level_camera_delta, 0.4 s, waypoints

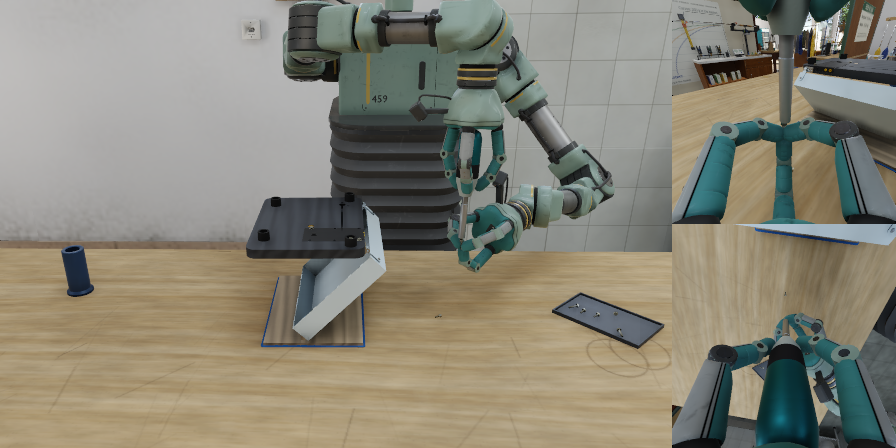R 212 278 872, -1 100 -9, 40 8 91, 22, tips 0 -19 146, 20 12 147, -13 8 146. L 203 390 863, -73 7 -68, -62 -48 62, 0, tips 0 7 132, 6 -5 132, -7 -4 132. Base. Camera 515, 0 37 93, 100 1 0

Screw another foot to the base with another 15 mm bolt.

R500485500500500500485t500526484i468479476m528482477 L500500500500500500500t500497498i495504496m504502498 B500500500
